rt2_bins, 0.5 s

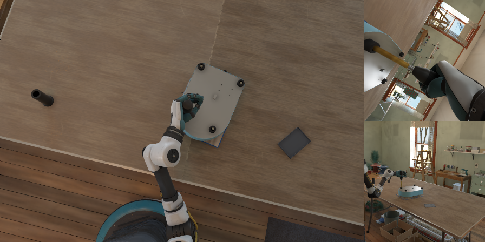R 543 -448 244, 23 -95 -19, 97 24 -2, 0, tips 15 43 122, 21 49 125, 4 45 123, -13 47 121, -27 53 109. Base. Camera 307 -311 1259, 18 -6 -98, -30 -95 0

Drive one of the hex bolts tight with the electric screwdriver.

0 127 128 124 128 128 128 255 128 128 128 128 128 128 128 128 128 128 128 128 128 128 128 128 128 128
